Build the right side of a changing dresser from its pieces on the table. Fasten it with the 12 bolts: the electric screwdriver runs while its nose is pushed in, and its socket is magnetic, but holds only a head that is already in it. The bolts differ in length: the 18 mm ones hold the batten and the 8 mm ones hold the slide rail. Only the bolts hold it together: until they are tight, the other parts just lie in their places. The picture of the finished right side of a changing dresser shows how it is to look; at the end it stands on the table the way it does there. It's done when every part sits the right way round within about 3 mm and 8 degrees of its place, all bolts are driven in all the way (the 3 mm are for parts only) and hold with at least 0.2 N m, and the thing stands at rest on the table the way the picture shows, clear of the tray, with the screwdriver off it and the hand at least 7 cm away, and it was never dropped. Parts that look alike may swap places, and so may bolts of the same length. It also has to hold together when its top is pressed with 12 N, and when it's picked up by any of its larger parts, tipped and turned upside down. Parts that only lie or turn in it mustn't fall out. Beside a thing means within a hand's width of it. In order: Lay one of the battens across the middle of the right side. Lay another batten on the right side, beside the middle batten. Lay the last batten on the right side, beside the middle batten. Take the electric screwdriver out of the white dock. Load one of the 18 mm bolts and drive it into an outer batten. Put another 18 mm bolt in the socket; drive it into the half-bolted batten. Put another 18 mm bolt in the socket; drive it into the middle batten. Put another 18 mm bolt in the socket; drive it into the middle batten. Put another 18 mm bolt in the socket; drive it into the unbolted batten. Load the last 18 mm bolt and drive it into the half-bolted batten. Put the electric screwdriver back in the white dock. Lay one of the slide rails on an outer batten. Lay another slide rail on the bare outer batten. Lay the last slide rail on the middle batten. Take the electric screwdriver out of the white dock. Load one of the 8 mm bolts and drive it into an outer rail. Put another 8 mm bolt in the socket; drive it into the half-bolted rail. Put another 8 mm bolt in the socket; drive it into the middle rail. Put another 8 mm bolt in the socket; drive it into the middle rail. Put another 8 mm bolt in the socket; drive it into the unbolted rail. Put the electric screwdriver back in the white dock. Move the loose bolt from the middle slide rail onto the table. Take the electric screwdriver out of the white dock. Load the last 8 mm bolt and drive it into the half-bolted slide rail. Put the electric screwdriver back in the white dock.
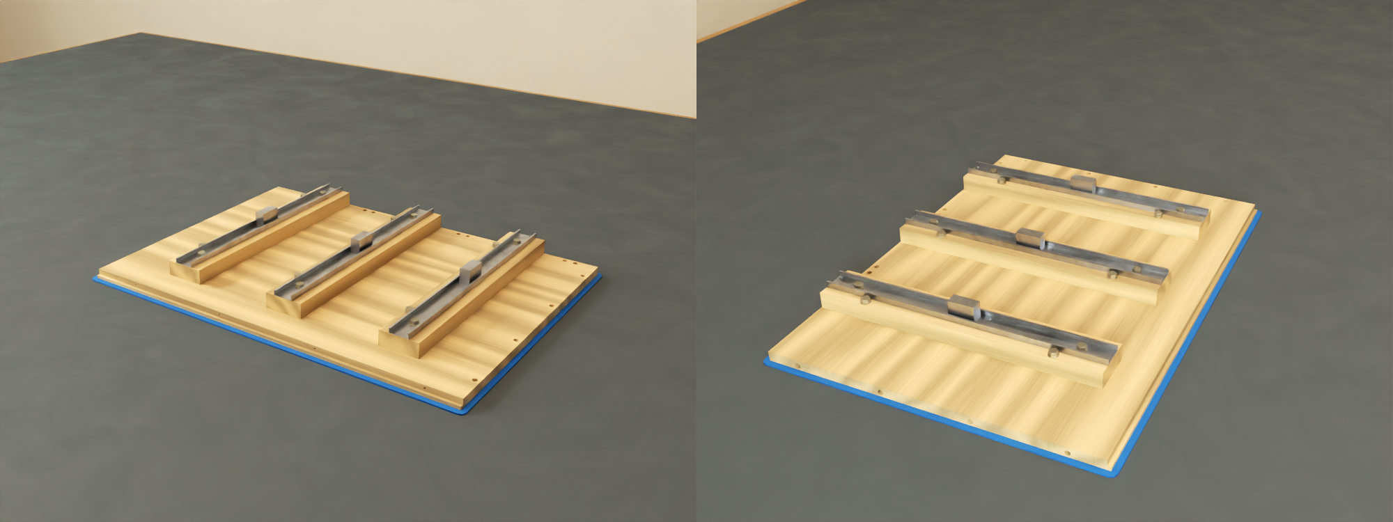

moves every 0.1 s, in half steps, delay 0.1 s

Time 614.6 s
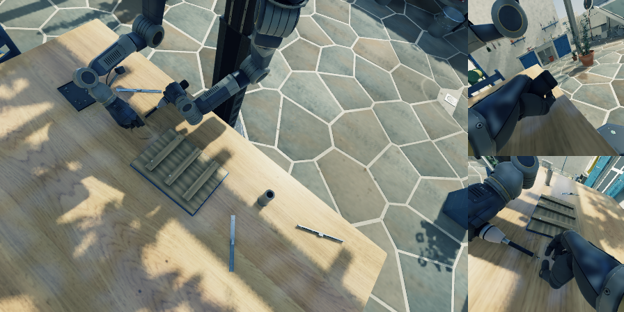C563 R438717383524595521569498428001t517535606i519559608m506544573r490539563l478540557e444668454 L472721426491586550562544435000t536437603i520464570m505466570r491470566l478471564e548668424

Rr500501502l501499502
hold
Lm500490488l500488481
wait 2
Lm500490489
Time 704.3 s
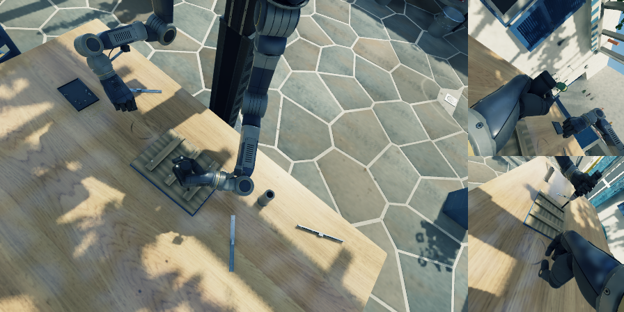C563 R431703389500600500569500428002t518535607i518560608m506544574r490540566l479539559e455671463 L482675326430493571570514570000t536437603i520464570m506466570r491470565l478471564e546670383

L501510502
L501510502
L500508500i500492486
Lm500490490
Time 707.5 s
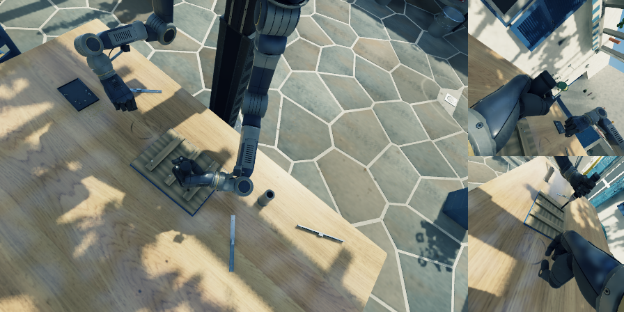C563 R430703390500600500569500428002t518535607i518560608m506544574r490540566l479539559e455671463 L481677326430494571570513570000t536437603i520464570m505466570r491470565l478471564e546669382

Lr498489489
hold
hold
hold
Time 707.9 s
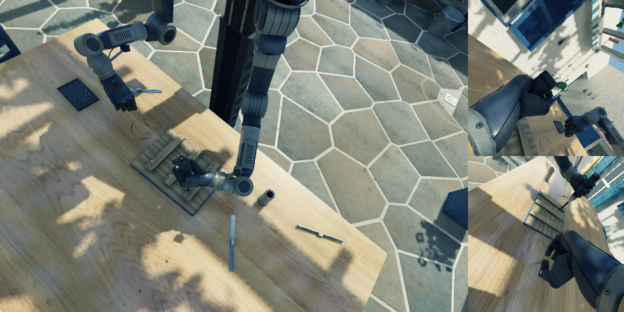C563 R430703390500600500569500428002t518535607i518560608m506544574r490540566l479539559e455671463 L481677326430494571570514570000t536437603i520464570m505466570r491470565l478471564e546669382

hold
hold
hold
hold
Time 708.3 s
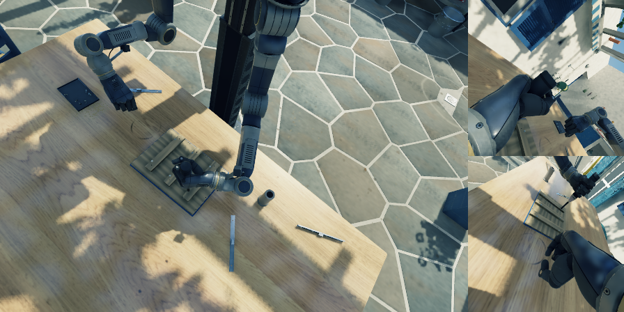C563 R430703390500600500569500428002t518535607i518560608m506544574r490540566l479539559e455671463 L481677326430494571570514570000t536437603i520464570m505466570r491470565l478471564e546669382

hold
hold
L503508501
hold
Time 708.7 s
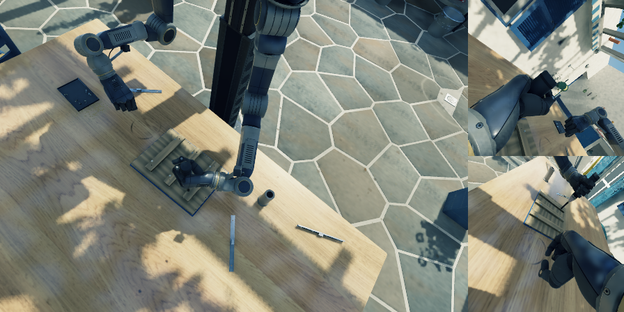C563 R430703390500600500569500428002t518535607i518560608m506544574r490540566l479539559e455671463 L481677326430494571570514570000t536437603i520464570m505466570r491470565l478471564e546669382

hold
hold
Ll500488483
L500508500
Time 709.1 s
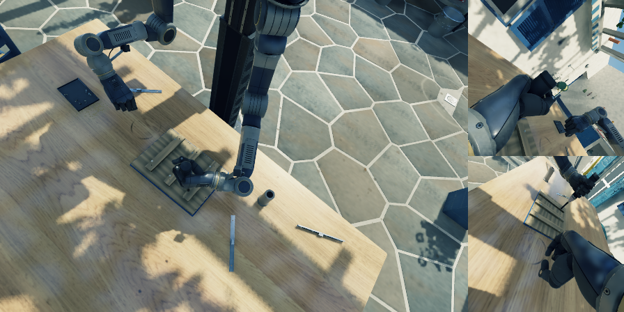C563 R430703390500600500569500428002t518535607i518560608m506544574r490540566l479539559e455671463 L481677326430494571570514570000t536437603i520464570m505466570r491470565l478471564e546669382

Lr499489489
L503506501
L503506501
hold
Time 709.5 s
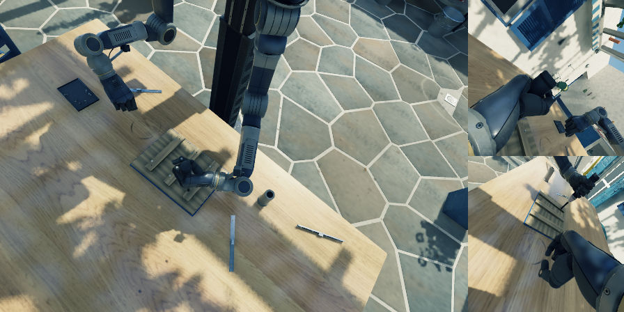C563 R430703390500600500569500428002t518535607i518560608m506544574r490540566l479539559e455671463 L481677326430494571570514570000t536437603i520464570m505466570r491470565l479471563e546669382

hold
hold
hold
Lr499489490
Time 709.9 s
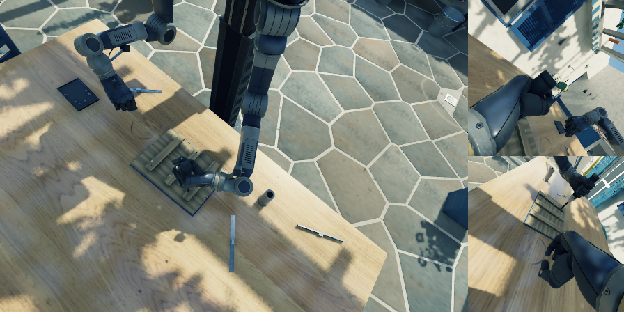C563 R430703390500600500569500428002t518535607i518560608m506544574r490540566l479539559e455671463 L481677326430494571570514570000t536437603i520464570m505466570r491470565l479471563e546669382

Ll499489484
hold
hold
hold
hold
hold
hold
hold
Lr498489489
hold
hold
hold
hold
Li502492486
hold
hold
Li501492486
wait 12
Lr499489490
hold
Li500492486
hold
hold
hold
Li501492486
hold
hold
hold
Lr499489489
hold
hold
hold
hold
hold
hold
hold
hold
hold
L503504501r498489489
L502502499
L502498499
L497496492506500498500
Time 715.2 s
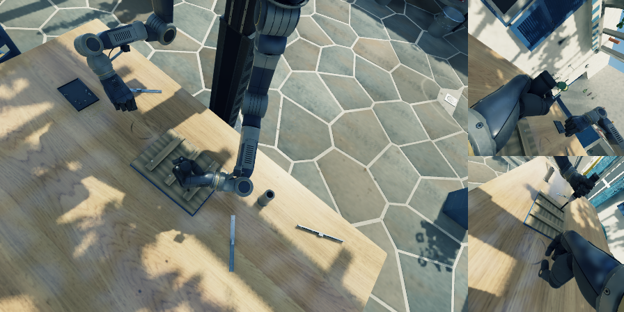C563 R430703390500600500569500428002t518535607i518560608m506544574r490540566l479539559e455671463 L481677326430494571570513570000t536437603i520464570m505466570r491470565l479471563e546669382

L494496483513500495500
L492496471519500493500
L486498462524500491500
L484500457530498489500
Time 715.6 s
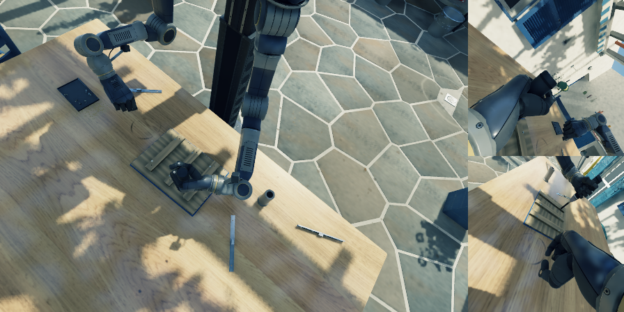C563 R431703390500600500569500428002t518535607i518560608m506544574r490540566l479539559e455671463 L480676321430488570570503571000t536437603i520464570m505466570r491470565l479471563e546669379

L484502455532500488500r499489490
L484504457530500489500
L485506459528500488500
L485502463524498489500
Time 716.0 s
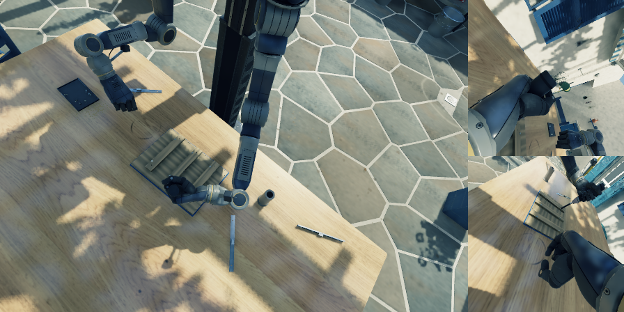C563 R431703389500600500569500428002t518535607i518560608m506544574r490540566l479539559e455671463 L476676311428478566570480569000t536437603i520464570m505466570r491470565l479471563e545665371

L490494472517498494500
L493482481509500497500l499488485
L494470489503500497500
L503458501497496497500
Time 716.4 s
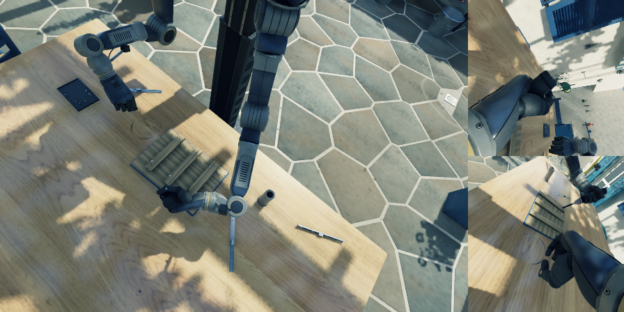C563 R431703389500600500569500428002t518535607i518560608m506544574r490540566l479539559e455671463 L474676305427473563569470566000t536437603i520464570m505466570r491470565l479471564e544662364

L513448512493494498500
L525442529489488500500
L543444548483480500500
L555448563477474502500l499489484
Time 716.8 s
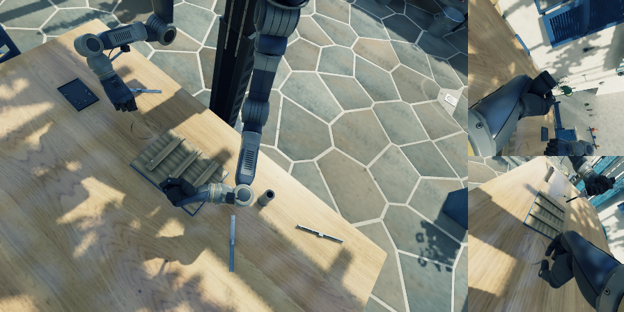C563 R431703389500600500569500428002t518535607i518560608m506544574r490540566l479539559e455671463 L477664308422478559563473573000t536437603i520464570m505466570r491469566l478470564e546666372

L561450569475472503500
L564454572475474501500
L565458574475474501500
L563464575475474501500
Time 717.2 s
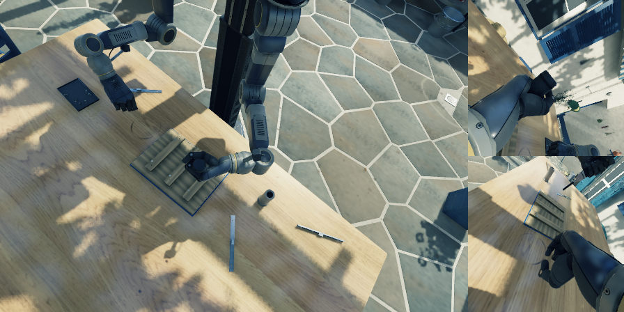C563 R431703390500600500569500428002t518535607i518560608m506544574r490540566l479539559e455671463 L489655320412485546548486587000t536437603i520464570m505466570r491469566l478470564e545672397

L564468577473474501500r499489489
L564474577474474503500e454478591
L560482572475474503500
L547490560479480501500
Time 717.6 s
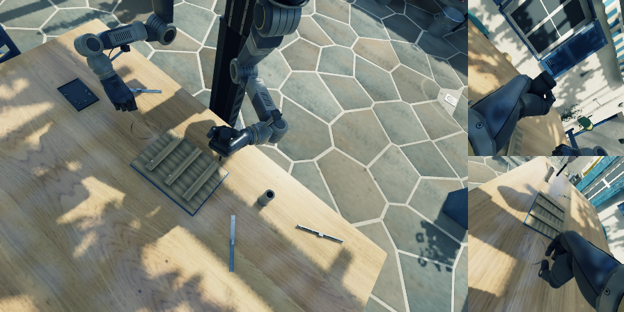C563 R431703390500600500569500428002t518535607i518560608m506544574r490540566l479539559e455671463 L505649338404491525525505597000t536437603i520464570m505466570r491469565l478471564e537669420

L532496542485488501500
L518500521492496501500
L507500508496500499500
Ll500489484
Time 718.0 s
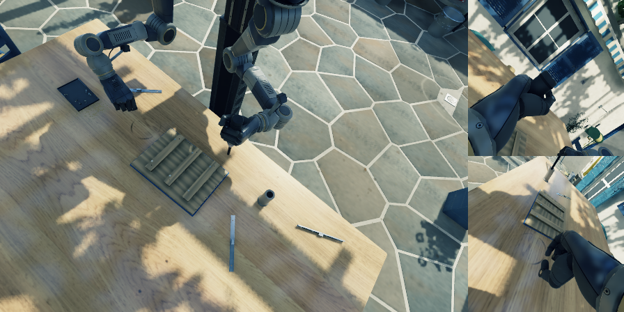C563 R430703390500600500569500428002t518535607i518560608m506544574r490540566l479539559e455671463 L510648345402493517516513598000t536437603i520464570m505466570r491469565l478471564e530664430

hold
hold
hold
B500506500
B501518500
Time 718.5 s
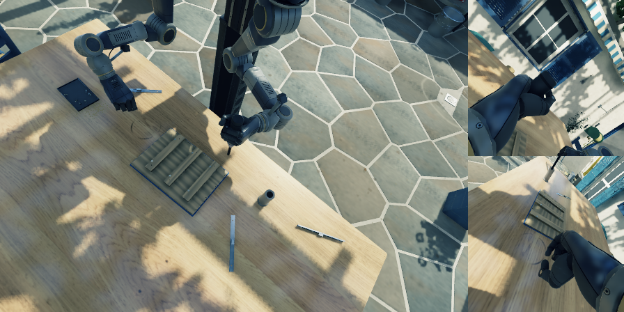C563 R431703390500600500569500428002t518535607i518560608m506544574r490540566l479539559e455671463 L511648345402493518517514598000t536437603i520464570m505466570r491470565l478470564e530664430

Lr498489489 B501532500
B501544500
Ll500489483 B501553501
Li502492486 B502557501
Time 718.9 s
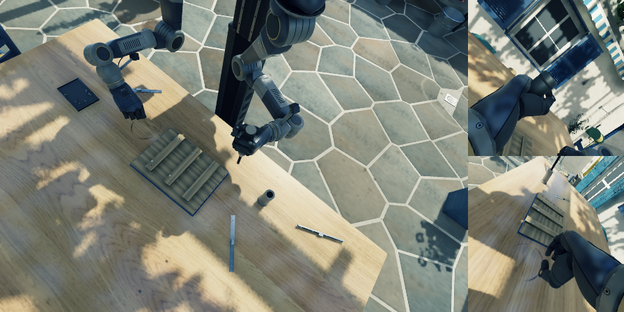C563 R442703379500600500569500428002t518535607i518560608m506544574r490540566l479539559e464671455 L522648335402493518516514598000t536437603i520464570m505466570r491470565l478470564e540664421

Lr499489489 B502558500
B502555500
Li501492486 B502548500
B501539500
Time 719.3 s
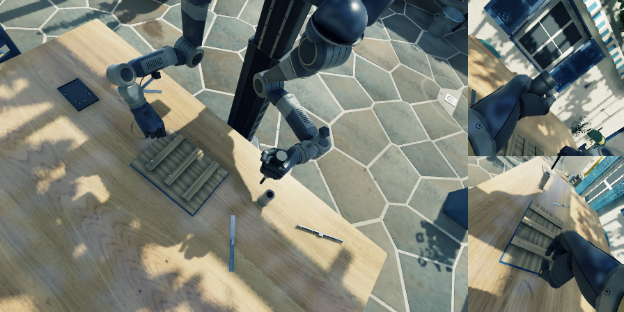C563 R462703362500600500569501428002t518535607i518560608m506544574r490540566l479539559e483671438 L542649317402492517516514598000t536437603i520464570m505466570r491470565l479471563e559664405

B500528500
B500514501
hold
hold
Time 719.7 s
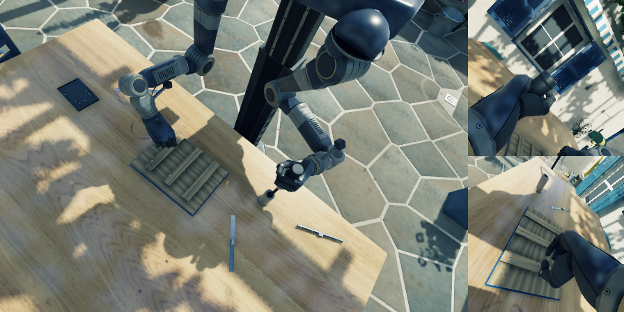C563 R470703355499600501569501428002t518535607i518560608m506544574r490540566l479539559e493671429 L550649311402492517516514598000t536437603i520464570m505466570r491470565l479471563e569664396

hold
hold
hold
hold
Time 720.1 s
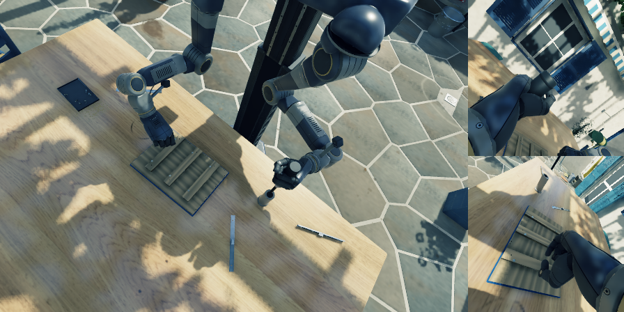C563 R469703356500600500569500428002t518535607i518560608m506544574r490540566l479539559e493671429 L549648312402493517516514598000t536437603i520464570m505466570r491470565l479471563e568664396

hold
Ll499489484
hold
Lm500490491
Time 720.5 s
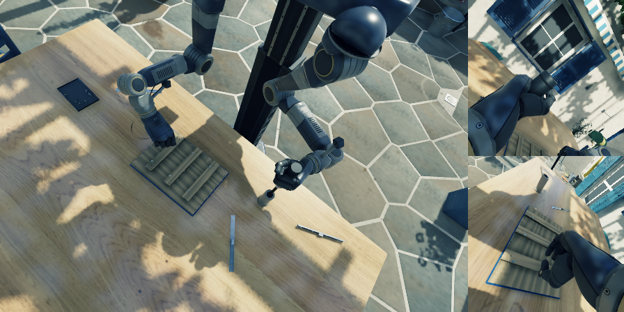C563 R469703356500600500569500428002t518535607i518560608m506544574r490540566l479539559e493671429 L549648311402493517516514598000t536437603i520464570m505466570r491470565l478471563e568664396

hold
hold
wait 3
Ll500488484
hold
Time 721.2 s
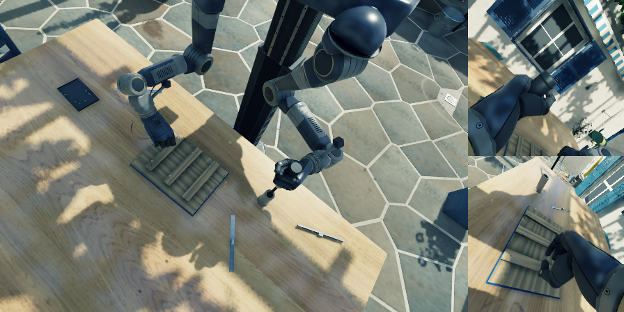C563 R469703356500600500569500428002t518535607i518560608m506544574r490540566l479539559e493671429 L549648311402493517516514598000t536437603i520464570m506466570r491470565l479471563e568664396

Li500492486
L503502503
L503506503m500490490
L503516503i501492486r499489490
L506528504
L508538505
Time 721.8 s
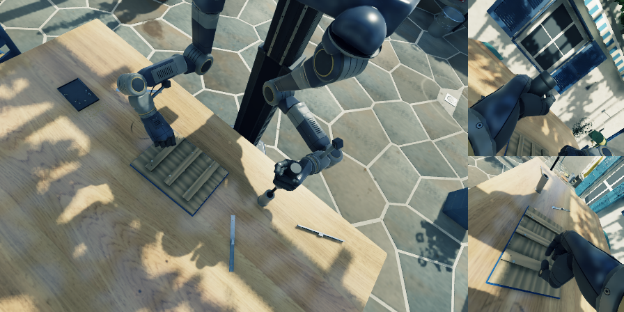C563 R469703356500600500569500428002t518535607i518560608m506544574r490540566l479539559e493671429 L549651311402492517516514598000t536437603i519464570m506466570r491470565l479471563e568664396

L506548504
L503554503
L503558503
L501556504
